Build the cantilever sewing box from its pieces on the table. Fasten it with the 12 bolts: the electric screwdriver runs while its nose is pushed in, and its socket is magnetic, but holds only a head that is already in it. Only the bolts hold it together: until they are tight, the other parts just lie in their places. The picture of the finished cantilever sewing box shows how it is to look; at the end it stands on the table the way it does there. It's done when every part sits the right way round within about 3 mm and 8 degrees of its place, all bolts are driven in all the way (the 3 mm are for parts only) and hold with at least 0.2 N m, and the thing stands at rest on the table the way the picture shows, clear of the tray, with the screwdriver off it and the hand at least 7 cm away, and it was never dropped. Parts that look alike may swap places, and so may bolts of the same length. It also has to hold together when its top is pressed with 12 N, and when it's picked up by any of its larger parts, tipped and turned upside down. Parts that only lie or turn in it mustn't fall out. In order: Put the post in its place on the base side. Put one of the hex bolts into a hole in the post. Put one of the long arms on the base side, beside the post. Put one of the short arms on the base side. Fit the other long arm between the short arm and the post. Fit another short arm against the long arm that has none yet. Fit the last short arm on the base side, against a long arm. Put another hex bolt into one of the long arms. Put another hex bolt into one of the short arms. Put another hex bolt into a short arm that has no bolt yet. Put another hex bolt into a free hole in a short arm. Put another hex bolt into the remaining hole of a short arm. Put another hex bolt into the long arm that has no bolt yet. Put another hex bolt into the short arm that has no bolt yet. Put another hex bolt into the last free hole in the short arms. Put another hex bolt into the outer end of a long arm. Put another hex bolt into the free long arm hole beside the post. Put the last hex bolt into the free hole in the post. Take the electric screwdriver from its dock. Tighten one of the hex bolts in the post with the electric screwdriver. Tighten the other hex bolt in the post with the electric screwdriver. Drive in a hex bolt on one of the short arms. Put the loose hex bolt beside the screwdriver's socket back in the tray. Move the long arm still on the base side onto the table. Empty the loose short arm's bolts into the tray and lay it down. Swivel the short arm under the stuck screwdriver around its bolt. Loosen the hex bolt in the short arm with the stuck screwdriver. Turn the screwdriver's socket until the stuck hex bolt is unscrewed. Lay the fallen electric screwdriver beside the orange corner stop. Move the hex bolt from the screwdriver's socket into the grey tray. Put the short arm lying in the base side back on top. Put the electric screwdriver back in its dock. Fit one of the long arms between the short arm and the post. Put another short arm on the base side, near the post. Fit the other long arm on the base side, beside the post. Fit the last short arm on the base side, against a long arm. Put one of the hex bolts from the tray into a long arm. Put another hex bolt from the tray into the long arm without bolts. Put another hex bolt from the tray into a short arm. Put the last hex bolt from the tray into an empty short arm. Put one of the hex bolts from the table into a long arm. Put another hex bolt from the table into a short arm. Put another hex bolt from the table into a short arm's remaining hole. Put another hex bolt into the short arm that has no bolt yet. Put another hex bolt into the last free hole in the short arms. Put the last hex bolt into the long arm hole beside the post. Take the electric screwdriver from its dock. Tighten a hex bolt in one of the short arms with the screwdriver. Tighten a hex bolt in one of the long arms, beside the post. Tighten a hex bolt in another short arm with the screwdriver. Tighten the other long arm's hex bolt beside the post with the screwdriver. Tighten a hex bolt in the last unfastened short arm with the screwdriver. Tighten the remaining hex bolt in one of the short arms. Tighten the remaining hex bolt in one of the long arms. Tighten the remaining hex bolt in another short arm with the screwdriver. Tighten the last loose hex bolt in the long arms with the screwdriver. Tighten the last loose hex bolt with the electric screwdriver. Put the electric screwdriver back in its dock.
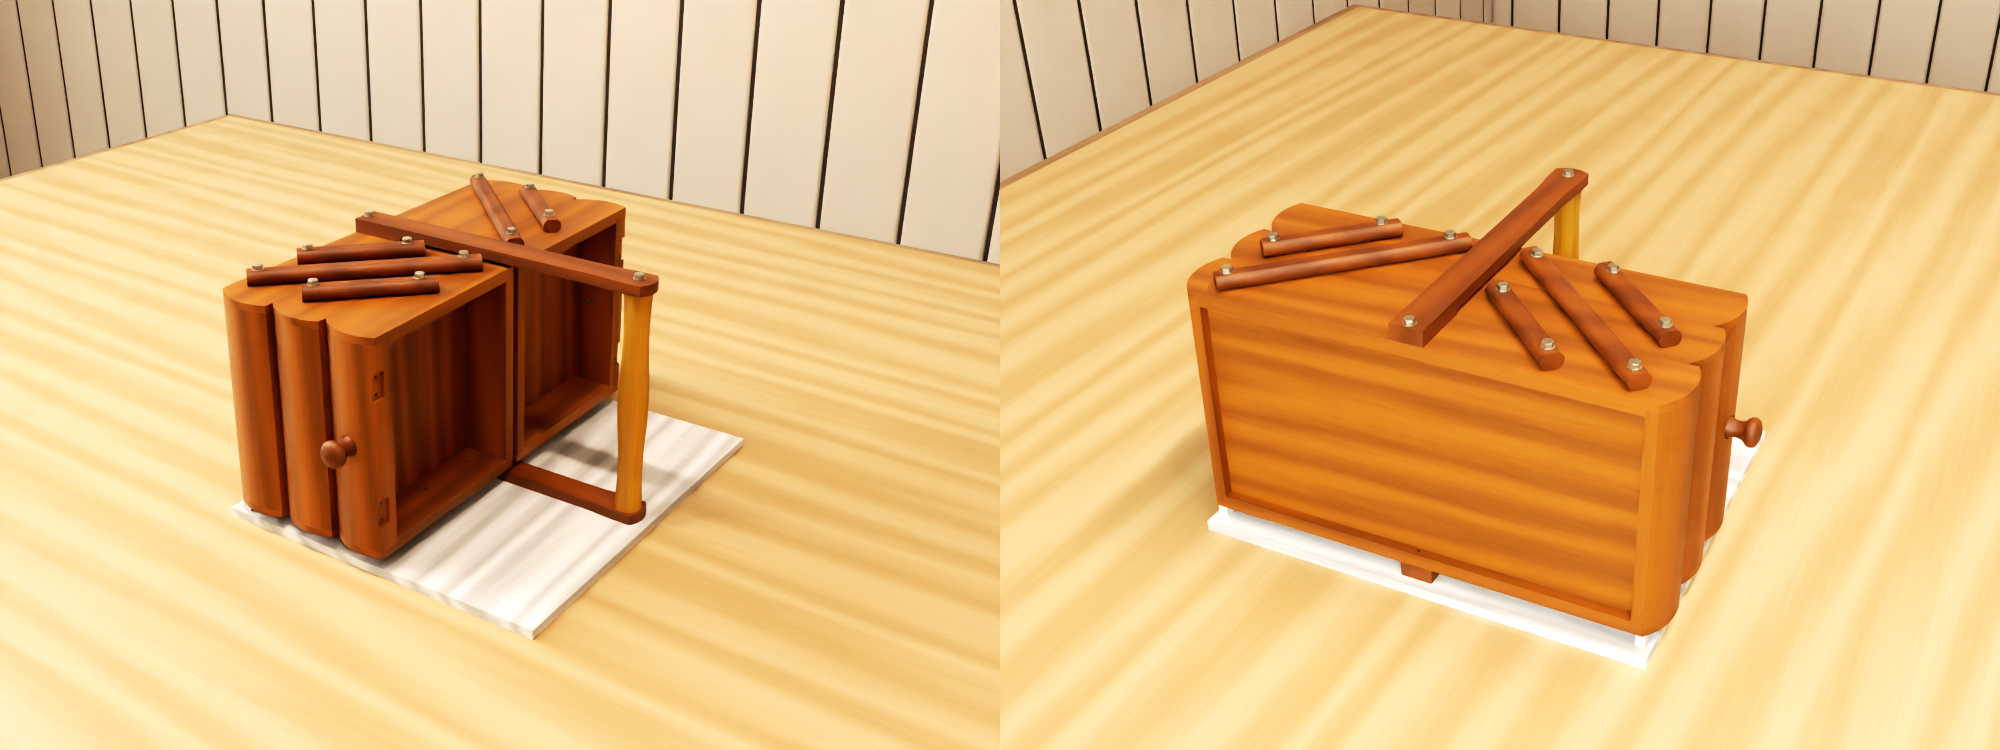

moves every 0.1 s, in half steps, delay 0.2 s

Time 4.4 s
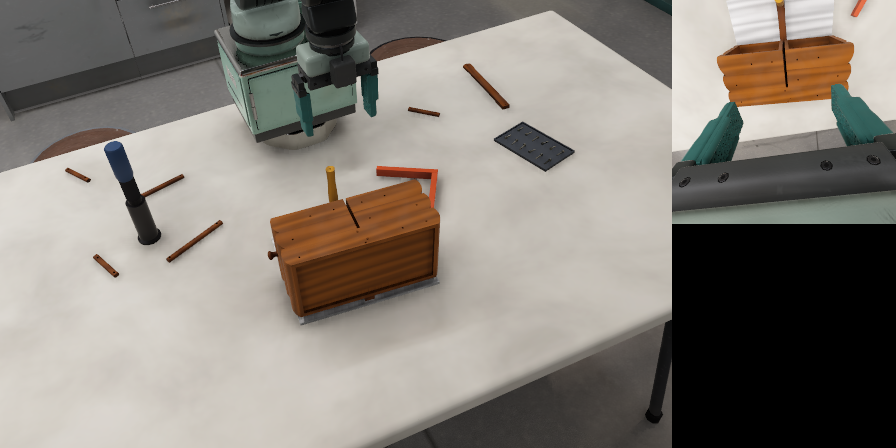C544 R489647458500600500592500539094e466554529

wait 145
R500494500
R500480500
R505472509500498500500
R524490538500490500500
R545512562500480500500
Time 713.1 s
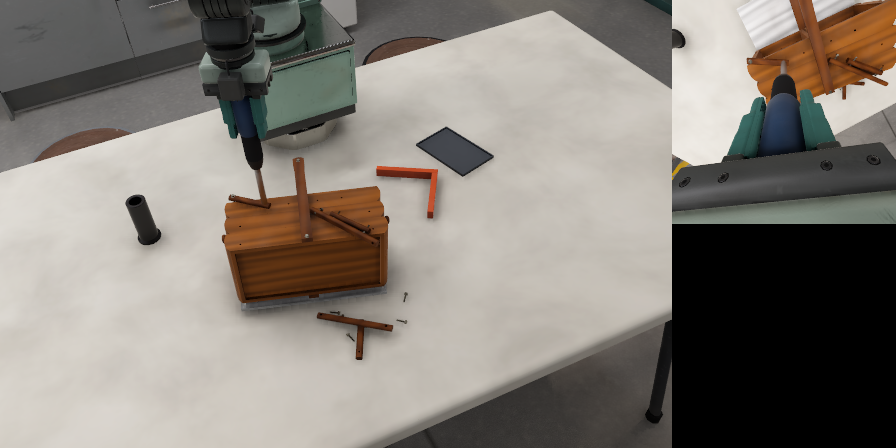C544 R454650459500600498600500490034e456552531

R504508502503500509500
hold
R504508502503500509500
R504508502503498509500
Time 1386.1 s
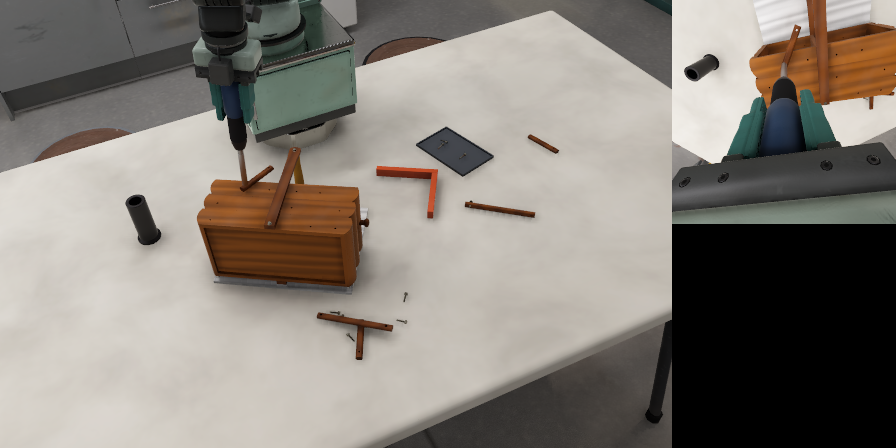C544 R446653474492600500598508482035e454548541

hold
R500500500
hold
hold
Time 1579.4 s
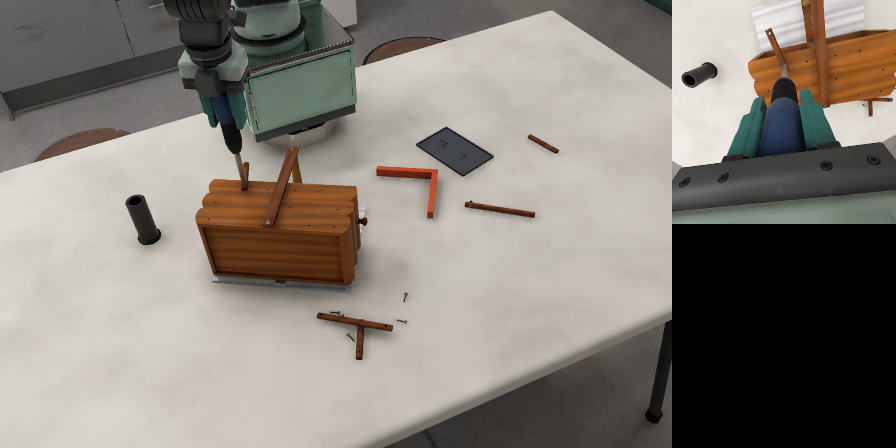C544 R443654471499600508598502482034e453550534

hold
hold
hold
hold
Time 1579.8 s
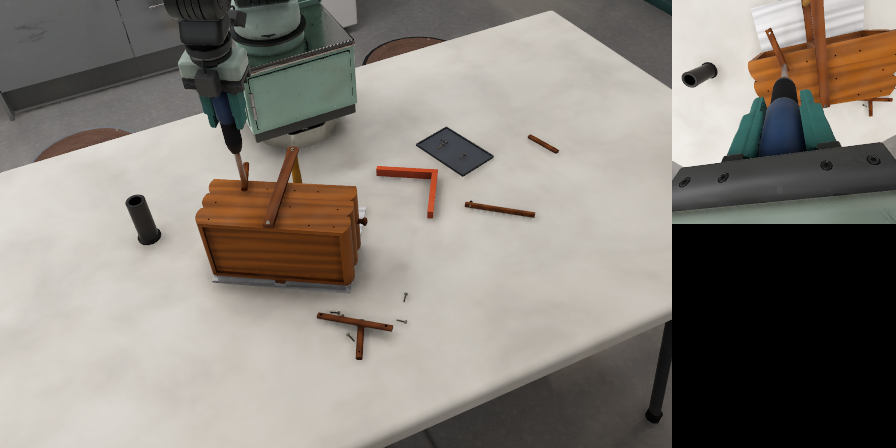C544 R443654471499600508598502482034e453550534

R500518503
hold
hold
hold
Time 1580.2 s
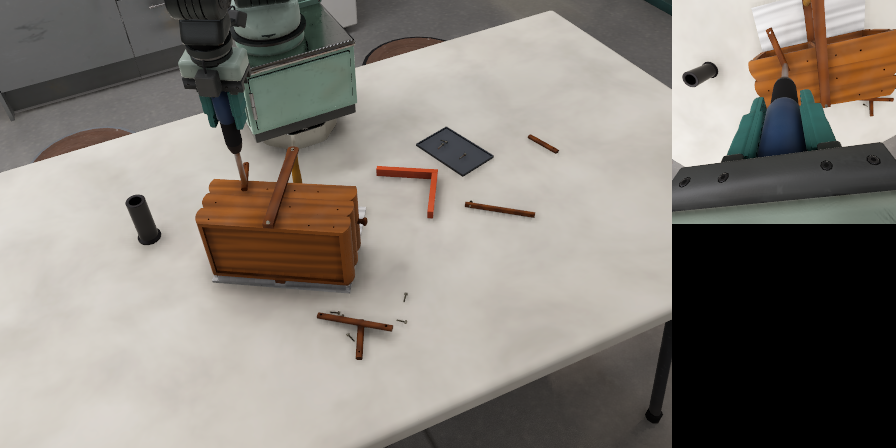C544 R443654471498600508598503482035e453550534

hold
hold
hold
hold
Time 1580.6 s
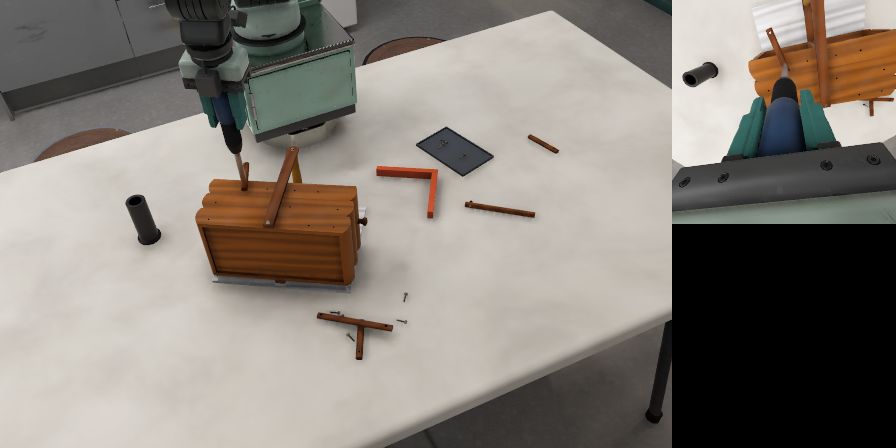C544 R443654471498600508598503482035e453550534

hold
hold
hold
hold
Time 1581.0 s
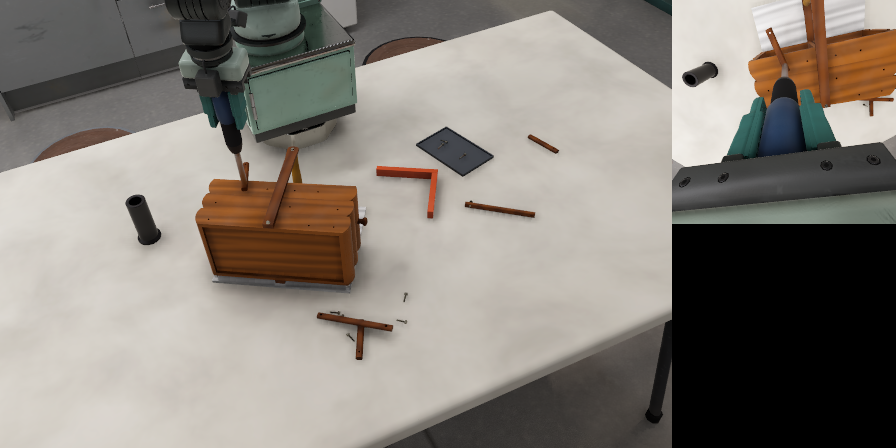C544 R443654471498600508598503482035e453550534

hold
hold
hold
hold
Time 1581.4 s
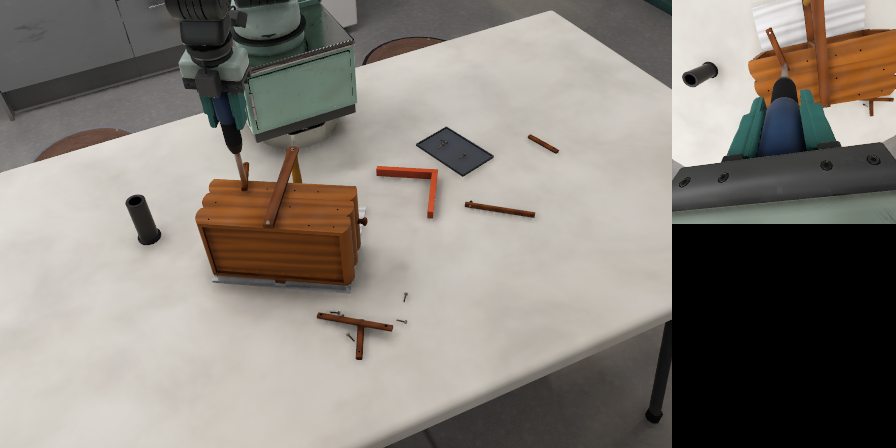C544 R443654471498600508598503482035e453550534

hold
hold
hold
R498518504498498510500
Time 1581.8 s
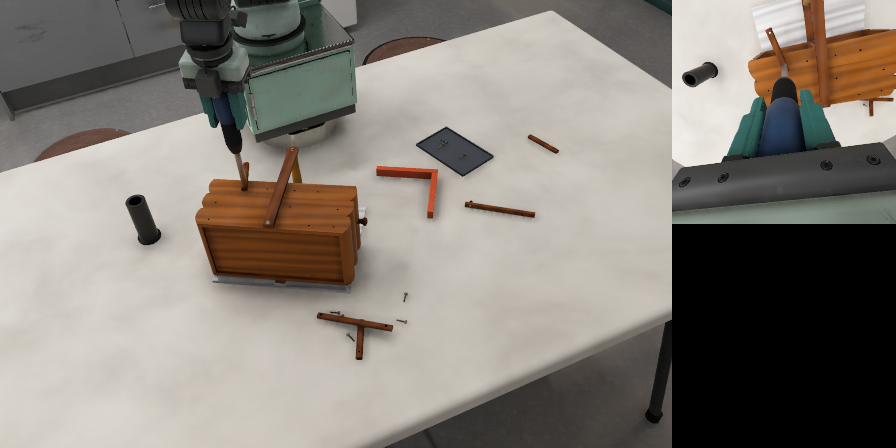C544 R443654471498600508598503482034e453550534

hold
R499520501
R499518501
hold
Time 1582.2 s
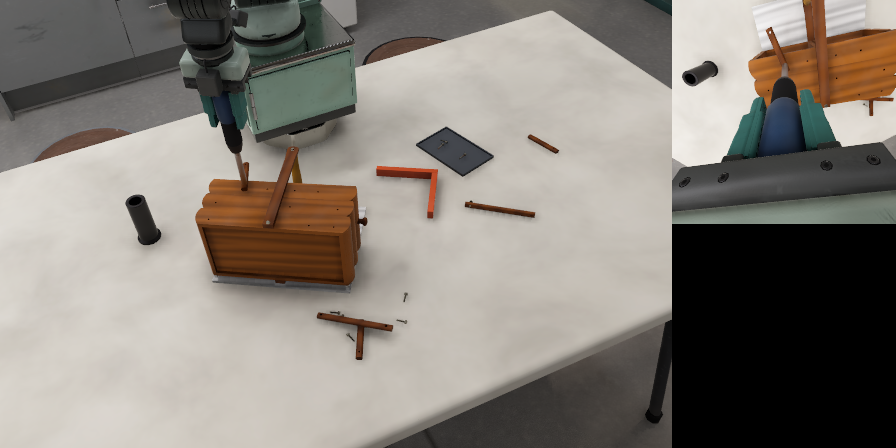C544 R443654471498600507598503483035e453550534

hold
hold
hold
R500518503498500510500
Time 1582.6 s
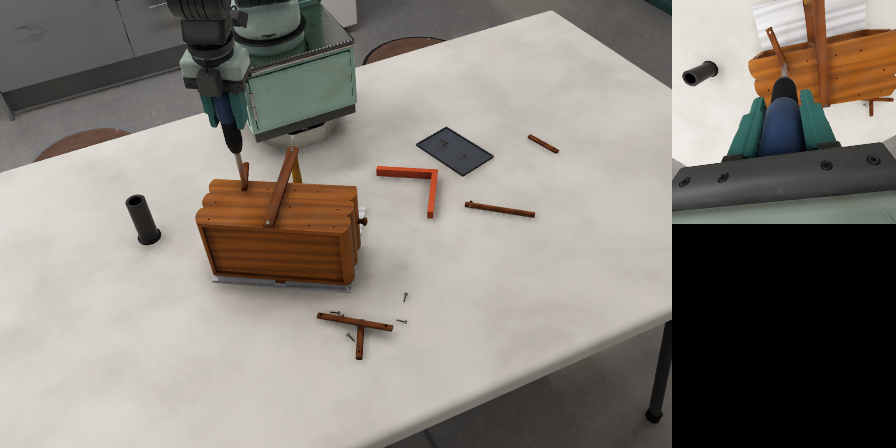C544 R443654471498600508598503483035e453550534

hold
hold
hold
hold
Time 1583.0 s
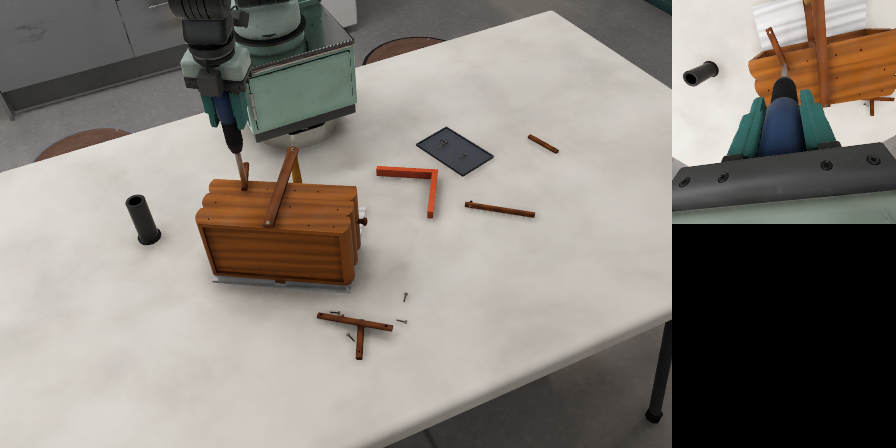C544 R444654471497600507598504482035e453550535

hold
hold
hold
hold
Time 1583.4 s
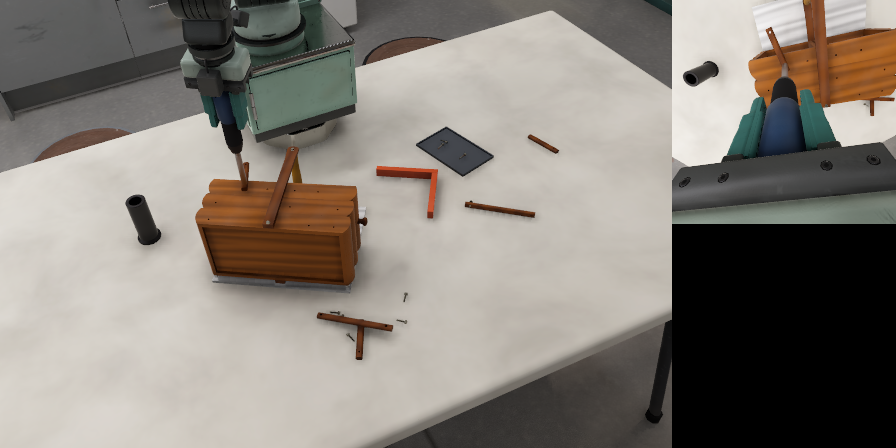C544 R444654471497600507598504482035e453550535

R500518503498498510500
hold
hold
hold
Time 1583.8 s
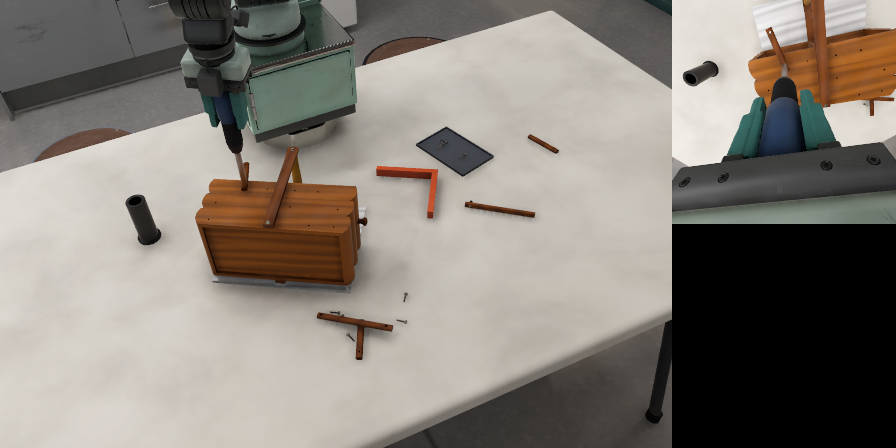C544 R444654471497600507598504483035e453550535

hold
R497518503498500510500
hold
hold
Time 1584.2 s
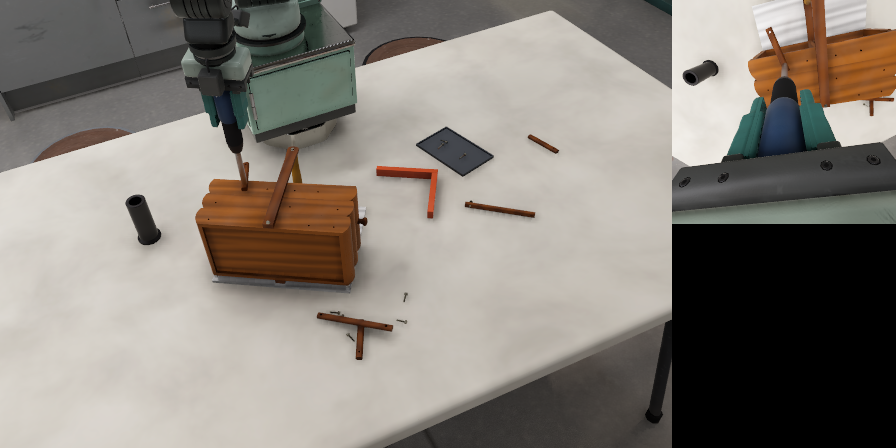C544 R444654471497600507598504483034e453550535

R499518501
hold
hold
R498518504
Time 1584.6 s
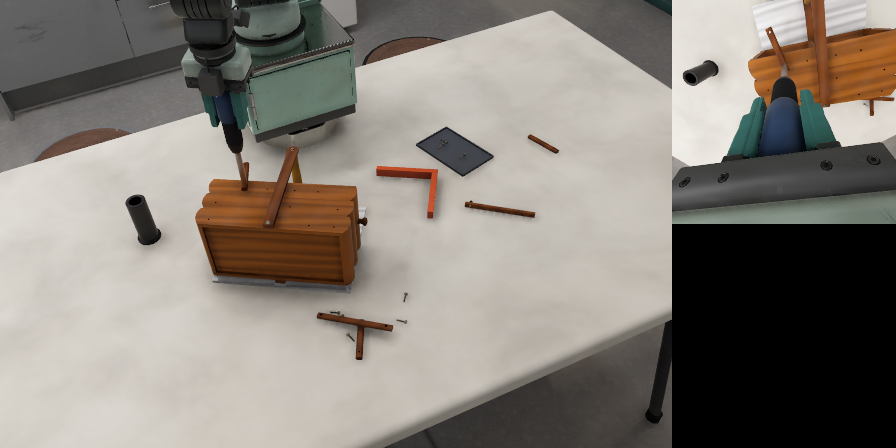C544 R444654471497600507598504482034e454550535

hold
hold
R499518501498500510500
hold
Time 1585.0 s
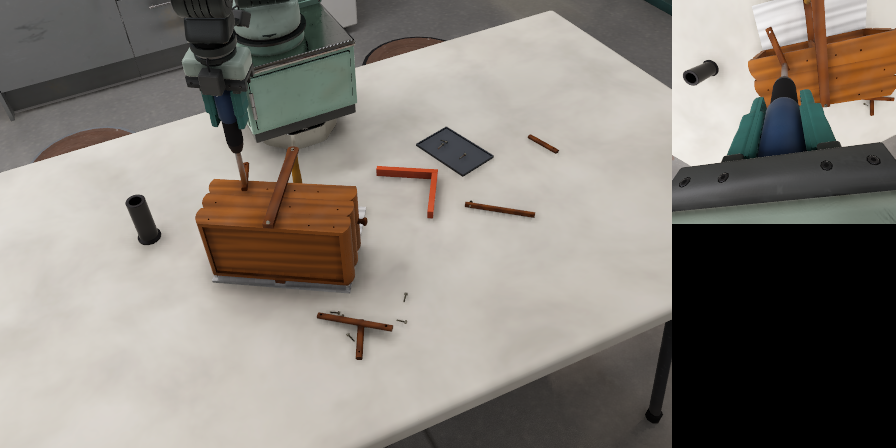C544 R444654472497600507598504482034e454550535

hold
R498518504
hold
hold
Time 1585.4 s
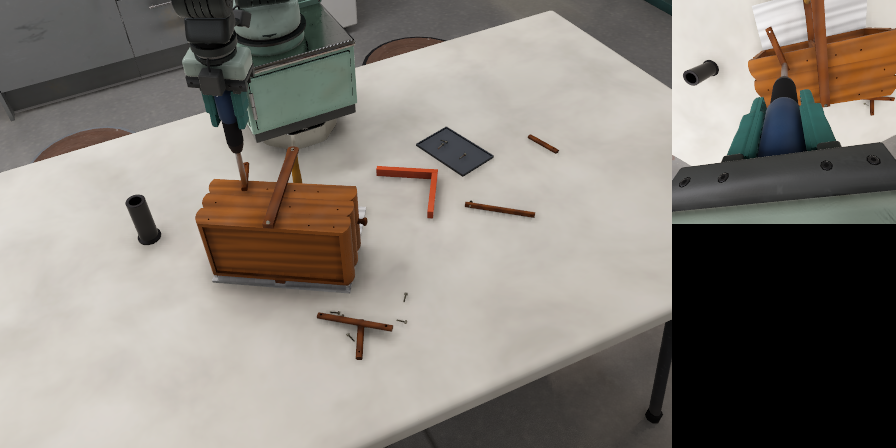C544 R444654471497600507598505482034e454550535

R499518501498498510500
hold
hold
hold
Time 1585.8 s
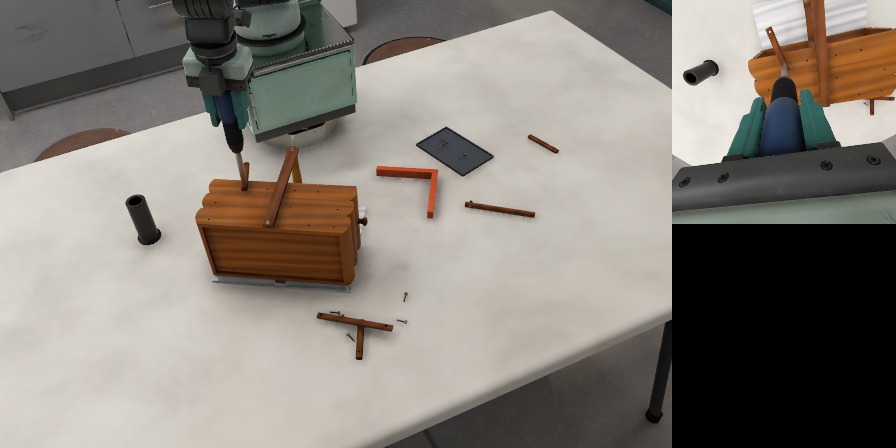C544 R444654472496600506598505483034e454550535

hold
R500518503
R500518503495500510500
hold
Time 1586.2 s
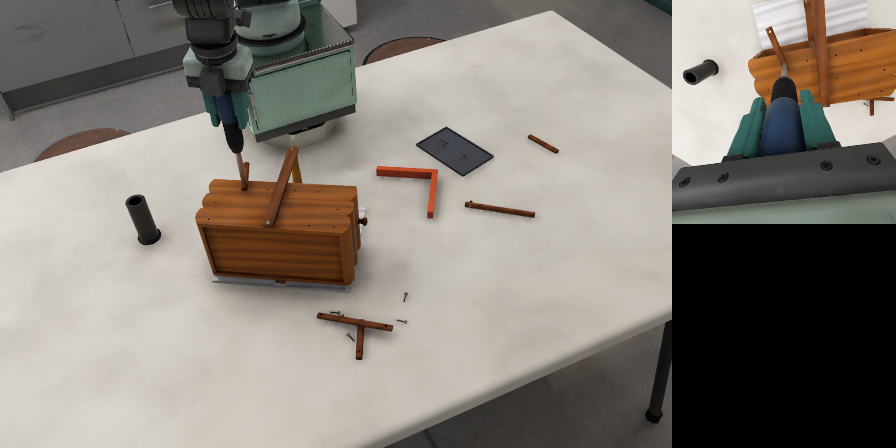C544 R444654472496600506598505483034e454550535

hold
R499518501
hold
hold
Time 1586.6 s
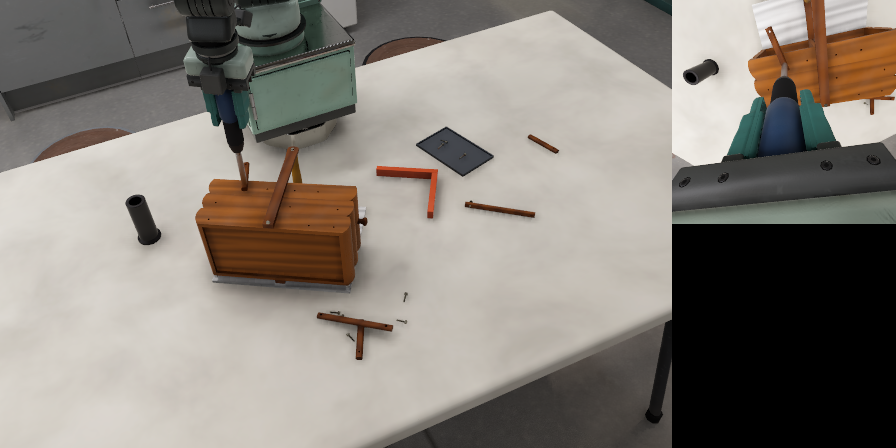C544 R444654472496600506598505482034e454550536

hold
hold
hold
hold
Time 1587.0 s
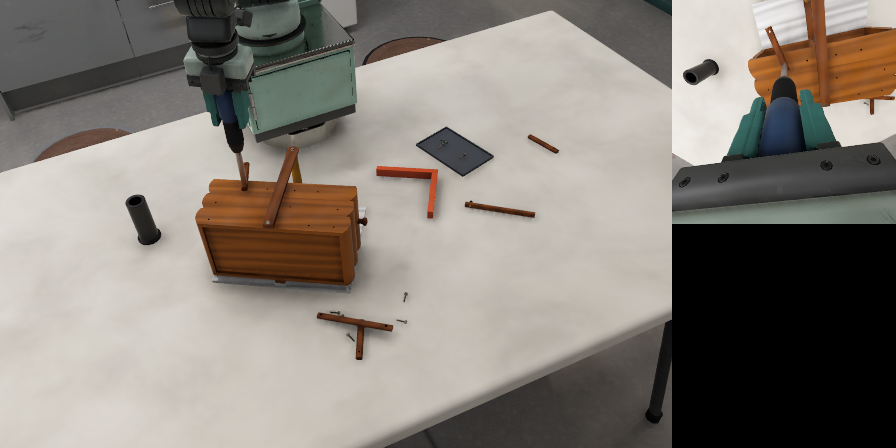C544 R444654472496600505598505482034e454550536

R500518503
hold
hold
hold
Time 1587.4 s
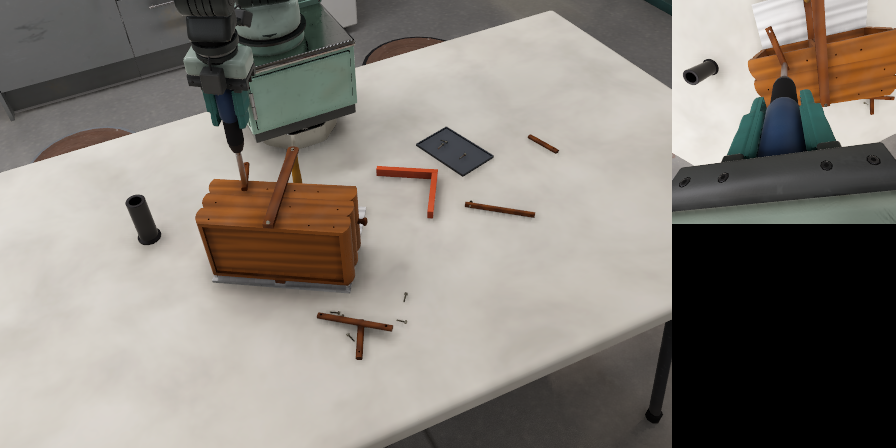C544 R444654472496600505598505482034e454550536

hold
hold
hold
hold
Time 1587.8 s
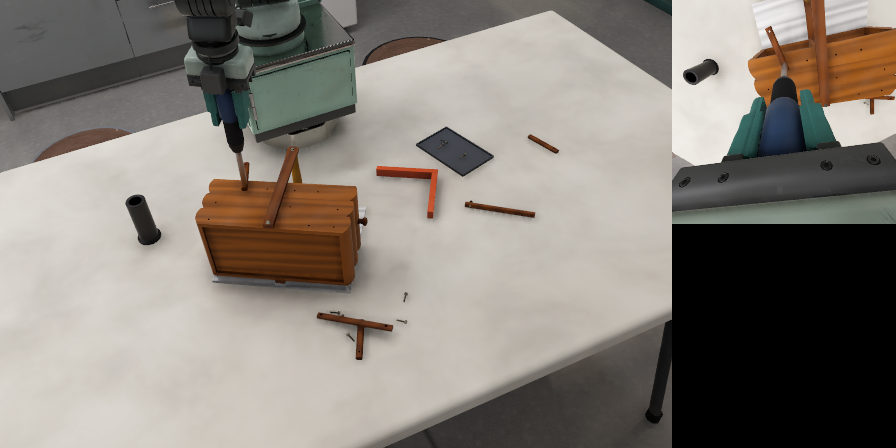C544 R444654472496600505598505482034e454550536

hold
hold
hold
hold
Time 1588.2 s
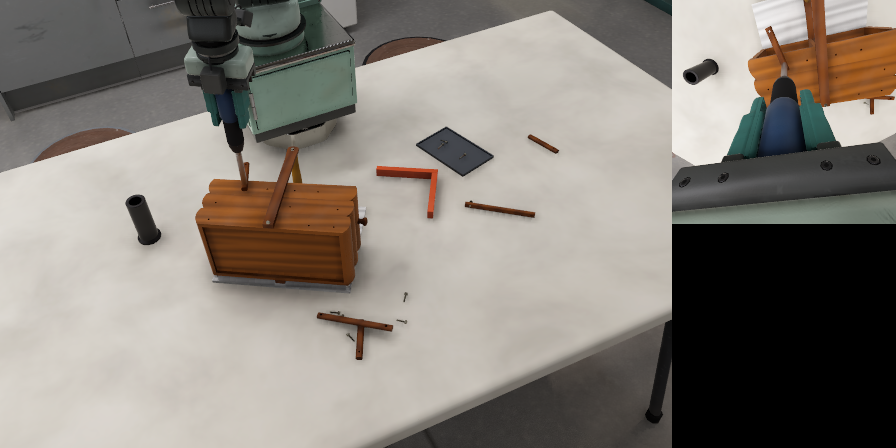C544 R444654472496600505598505482034e454550536

hold
hold
hold
hold
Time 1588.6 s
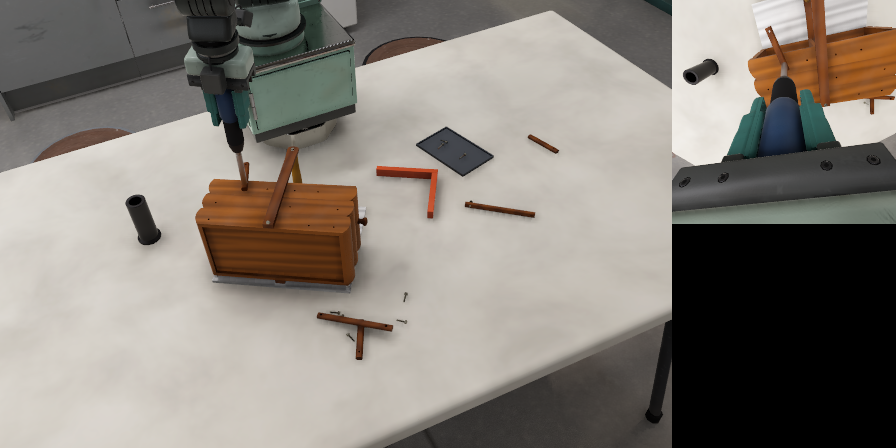C544 R444654472496600505598505482034e454550536

hold
R500518503495500510500
hold
hold
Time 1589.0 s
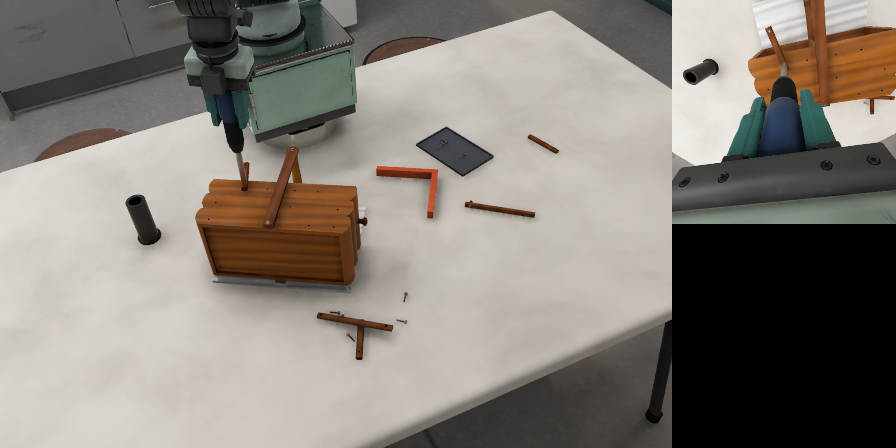C544 R444654472496600505598505482034e454549536

hold
hold
R499518501497498508500
hold
